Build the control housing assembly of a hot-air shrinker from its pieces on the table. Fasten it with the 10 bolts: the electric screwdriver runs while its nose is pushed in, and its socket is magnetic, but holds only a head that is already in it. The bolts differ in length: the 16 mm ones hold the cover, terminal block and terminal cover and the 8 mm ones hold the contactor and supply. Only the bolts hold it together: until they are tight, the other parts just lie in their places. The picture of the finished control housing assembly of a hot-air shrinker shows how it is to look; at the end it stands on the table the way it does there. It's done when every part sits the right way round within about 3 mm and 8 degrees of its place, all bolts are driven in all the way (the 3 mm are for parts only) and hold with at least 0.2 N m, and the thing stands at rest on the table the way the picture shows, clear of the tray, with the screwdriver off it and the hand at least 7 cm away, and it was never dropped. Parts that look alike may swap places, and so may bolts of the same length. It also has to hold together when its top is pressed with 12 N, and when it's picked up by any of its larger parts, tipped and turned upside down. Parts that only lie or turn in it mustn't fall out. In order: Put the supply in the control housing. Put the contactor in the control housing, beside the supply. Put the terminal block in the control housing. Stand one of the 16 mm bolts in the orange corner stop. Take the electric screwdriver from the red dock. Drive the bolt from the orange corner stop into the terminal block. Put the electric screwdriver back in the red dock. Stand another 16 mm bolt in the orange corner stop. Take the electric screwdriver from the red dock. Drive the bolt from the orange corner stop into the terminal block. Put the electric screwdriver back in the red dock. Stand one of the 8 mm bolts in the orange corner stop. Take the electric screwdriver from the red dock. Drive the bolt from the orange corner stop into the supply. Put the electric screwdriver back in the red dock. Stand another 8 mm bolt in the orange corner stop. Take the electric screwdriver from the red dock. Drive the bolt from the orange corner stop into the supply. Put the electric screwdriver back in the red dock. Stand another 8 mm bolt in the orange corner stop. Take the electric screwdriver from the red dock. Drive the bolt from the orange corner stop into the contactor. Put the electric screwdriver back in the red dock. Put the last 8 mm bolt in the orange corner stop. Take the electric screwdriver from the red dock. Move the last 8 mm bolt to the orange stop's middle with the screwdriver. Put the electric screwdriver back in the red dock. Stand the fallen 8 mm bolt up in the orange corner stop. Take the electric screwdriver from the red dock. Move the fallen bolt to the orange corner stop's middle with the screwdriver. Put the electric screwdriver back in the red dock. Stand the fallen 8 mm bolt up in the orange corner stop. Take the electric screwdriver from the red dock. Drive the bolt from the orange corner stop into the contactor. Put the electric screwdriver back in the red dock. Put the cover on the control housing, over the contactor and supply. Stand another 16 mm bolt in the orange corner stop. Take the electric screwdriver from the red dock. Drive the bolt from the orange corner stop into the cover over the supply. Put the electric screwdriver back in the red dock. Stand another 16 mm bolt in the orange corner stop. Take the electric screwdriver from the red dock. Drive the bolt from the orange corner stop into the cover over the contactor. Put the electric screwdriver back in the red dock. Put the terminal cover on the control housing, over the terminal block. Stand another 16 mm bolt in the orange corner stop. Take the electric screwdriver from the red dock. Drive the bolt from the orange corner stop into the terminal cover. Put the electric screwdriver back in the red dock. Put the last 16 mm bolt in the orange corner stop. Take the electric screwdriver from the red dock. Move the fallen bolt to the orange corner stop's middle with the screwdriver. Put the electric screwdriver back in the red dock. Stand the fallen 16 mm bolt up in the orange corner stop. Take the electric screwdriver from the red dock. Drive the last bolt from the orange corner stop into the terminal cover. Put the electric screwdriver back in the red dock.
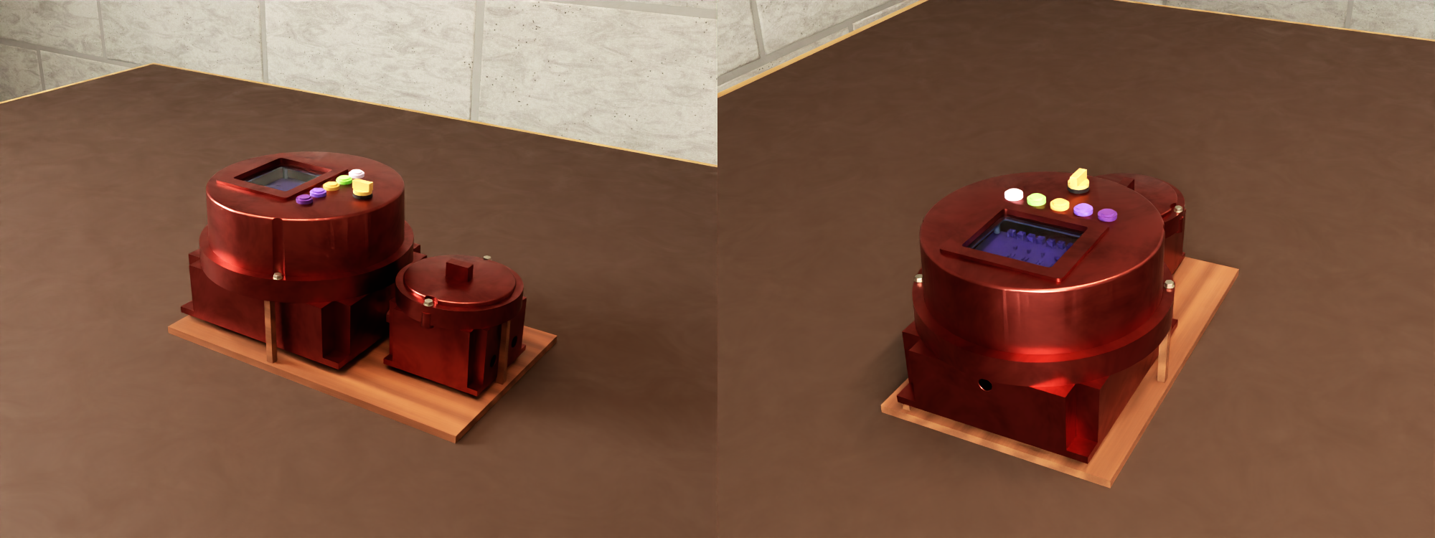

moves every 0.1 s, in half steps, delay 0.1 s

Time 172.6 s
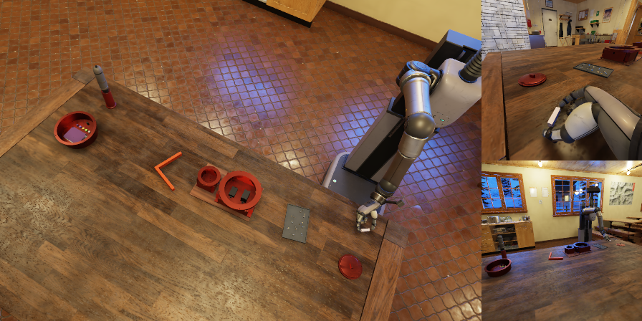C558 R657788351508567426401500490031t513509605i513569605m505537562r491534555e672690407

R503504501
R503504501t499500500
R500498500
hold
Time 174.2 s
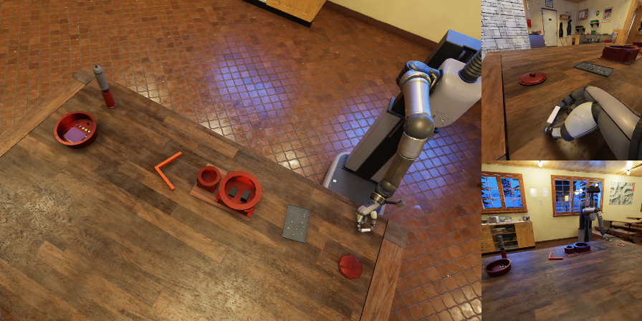C558 R657789351508567426401500490024t514514605i513565605m505537561r491534554e672691407

Rt498495499
R503502501t498497499i499500500
Ri500499500
R503500501t499500500
Rt499506500i500495500m500500499r500500499
R503500501500498500500t499507500i500494500m500500497r500500497
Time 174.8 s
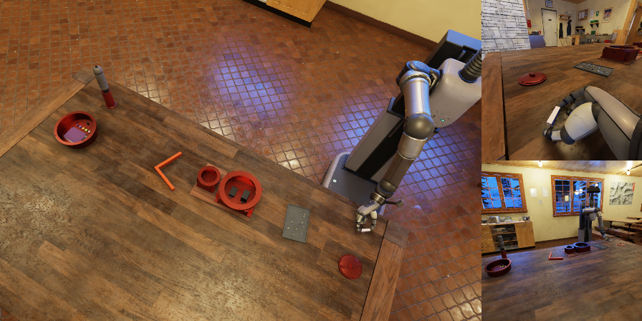C558 R657789351507567426401500490029t513510604i513568605m505537563r491534556e672691407

hold
Rt500506500i500495500m500500497
Rt500505500i500495499m500500497r500500498
Rt499505499i500495499r500500498
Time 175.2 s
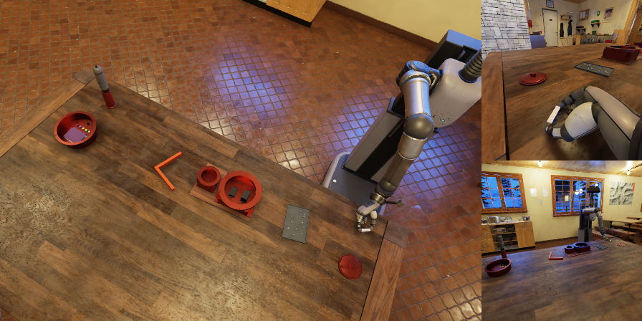C558 R657789351508567426401500489021t514516604i513563605m505537559r491534553e672691407

Rt499505499i500494499m500500497r500500498
Rr500501498
hold
hold
Rr500500499
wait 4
Re453512515
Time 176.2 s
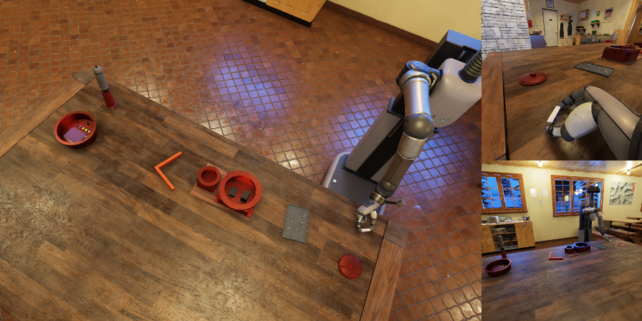C558 R657789351508567426401500489020t514517604i513562605m505537556r491535549e672691407

hold
hold
hold
R500492500
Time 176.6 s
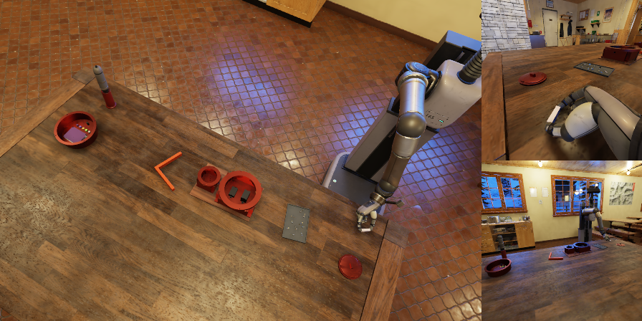C558 R657789351508567426401500489020t514517604i513561605m505537556r491535549e666692409

R500482500
R500472500
R500466500t500505500
R502466499
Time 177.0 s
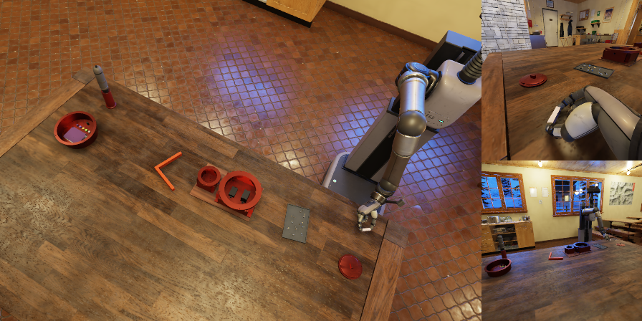C558 R657786351508567426401500489019t513517604i513561605m505537556r491535549e666690410

R503472501
R503482501t501505499
hold
hold
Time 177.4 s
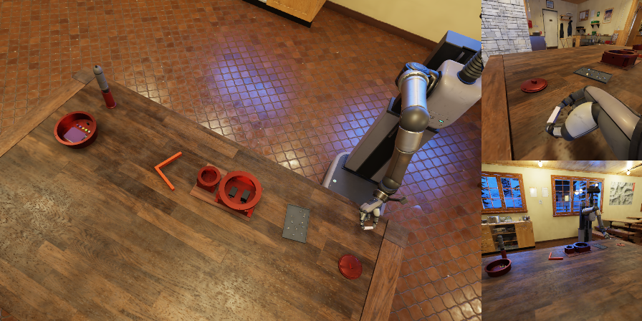C558 R657782351508567426401500489019t513517605i513561605m505537556r491535549e666686410

hold
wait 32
Ri500496499
hold
R500498500
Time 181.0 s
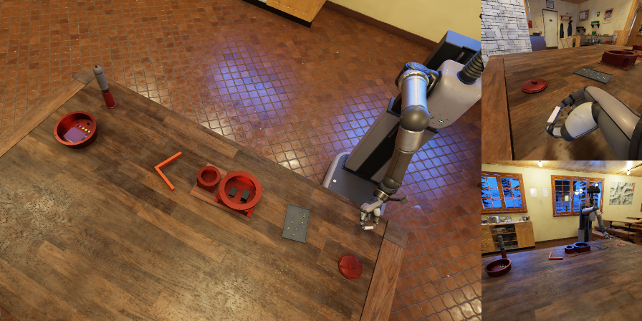C558 R657781351508567426401500489019t513517604i513561605m505537556r491535549e666685410

R498498501502496503500
R496498500504492510500
R492498503507486515500
R488498503507482519500
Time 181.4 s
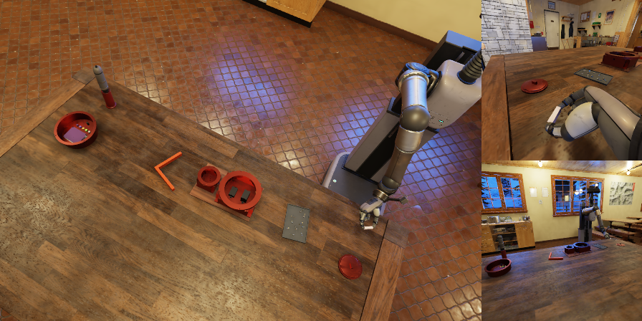C558 R657781351508568427401498487019t513517604i512562605m505537556r491535549e666685410

R483496503510478524500
R480496503512474528500
R479496504513470529500
R479496504512470530500
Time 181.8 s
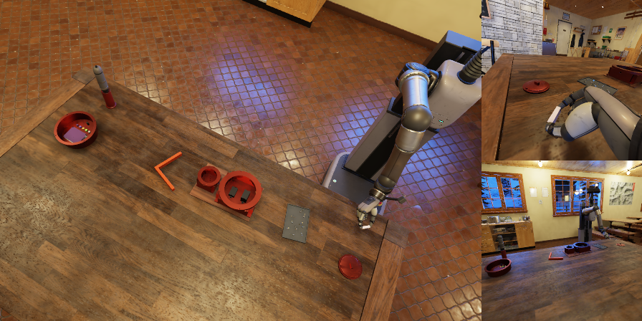C558 R654781351508573432405486474019t513517604i512562605m505537556r491535549e667684410

R480496503512470530500
R482496504512472530500
R482496502513472529500
R482496502513472529500
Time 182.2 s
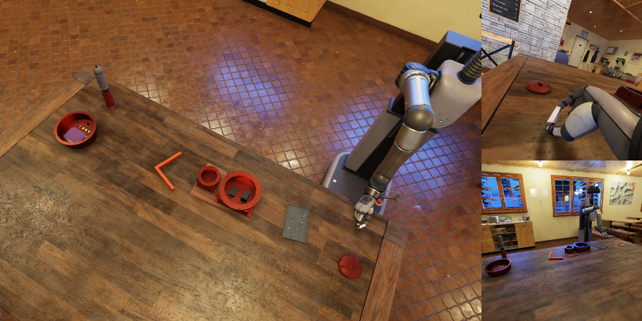C558 R650781352506580440415472455019t513517604i512562605m505537556r491535549e669683410

R481494500513470529500
R479494501512470530500
R479496501512470530500t500505499
R480496503512472530500e498498501
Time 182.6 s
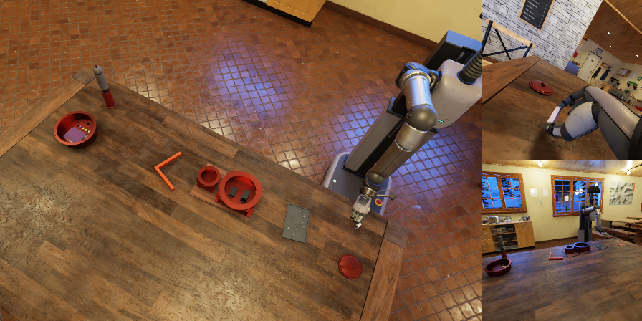C558 R646781352501585448431462438019t513517604i512562605m505537556r491535549e670683409

R480496503513472529500e487496506
R479496504513472529500i501495500
R479496504513470529500
R480496503512470530500
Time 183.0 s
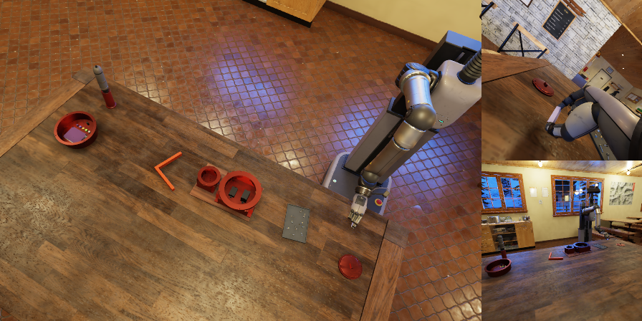C558 R642781353494589454451457424019t513518604i512562605m505537556r491535549e669682410

R482496504512470530500
R482498504513470529500
R482496504513472529500
R480496503513472529500e494498501
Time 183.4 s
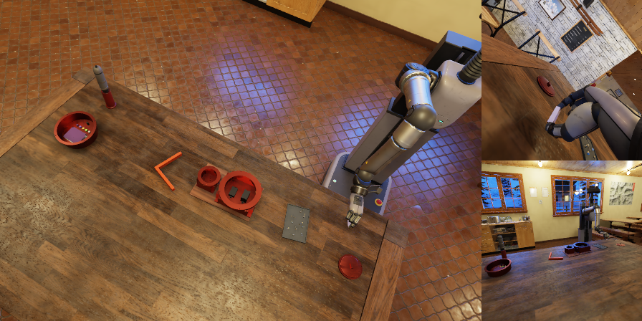C558 R638780354485590460475457413019t513518604i513562605m505537556r491535549e670683410

R483496503512470530500e484496505
R480498503512470530500
R482498504512470530500
R483498503513472529500
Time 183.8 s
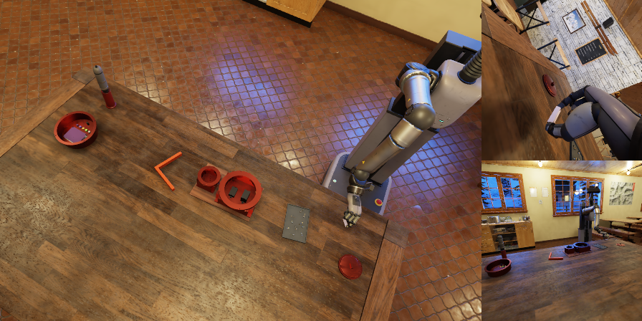C558 R634780355475590464499462407019t513518604i513562605m505537556r491535549e668682410

R483496503515472531500
R480496503515470531500
R480498503512470530500
R482498504512470530500e492502503
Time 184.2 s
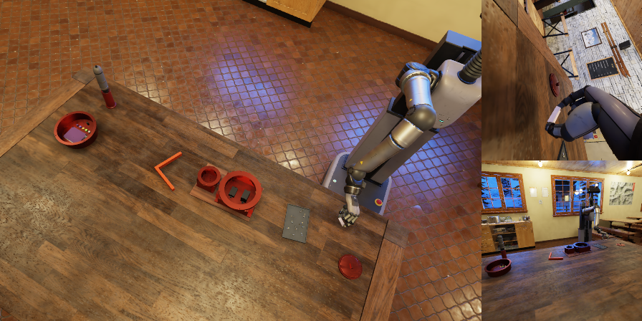C558 R630780355465587466522473406019t513518604i513562605m505537556r491535549e669683410

R483498503512472530500e487498506
R482496504513472529500
R482498504513472529500
R482498504512472528500
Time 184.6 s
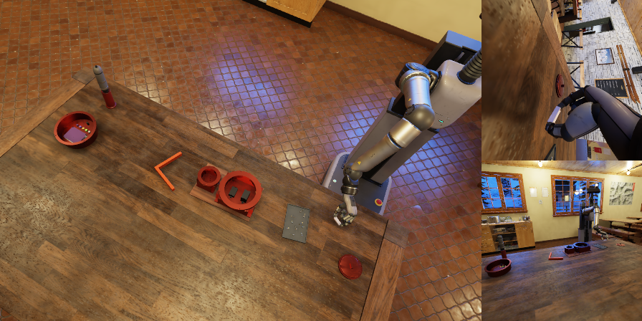C558 R626779356455583466543486411019t513518604i513562605m505537556r491535549e668683410

R486506504510476524500
R489512502507482519500
R494522501505490511500
R497528502
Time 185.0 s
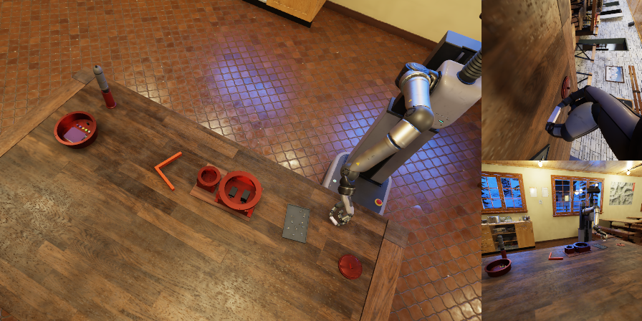C558 R622780356448578464557500418019t513518604i513562605m505537556r491535549e669685409

R498520501501498502500
R501510502
hold
hold
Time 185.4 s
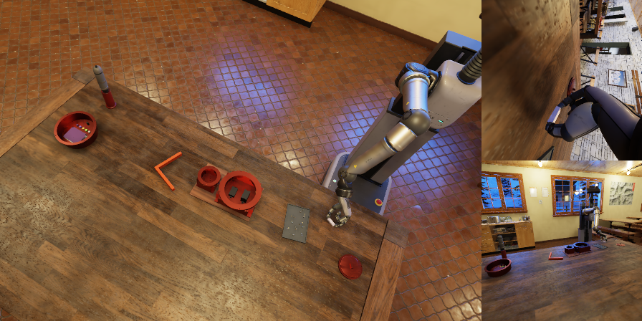C558 R621784356447577464559502419019t513518604i513562605m505537556r491535549e668688409

hold
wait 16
R501504502498500501500
R501510502495500503500
R502514503494500506500
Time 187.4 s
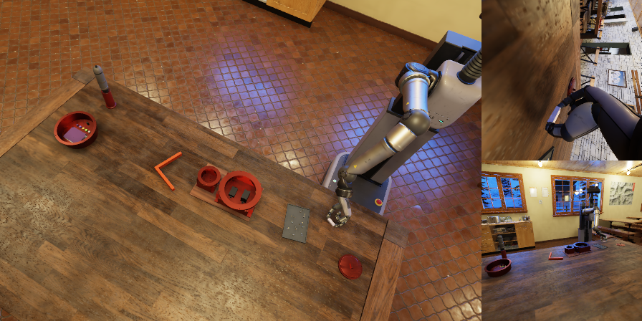C558 R622785356447577464559502419019t513518604i513562605m505537556r491535549e668689409

R502516503494500506500
R502510503
R501504502497500502500
hold
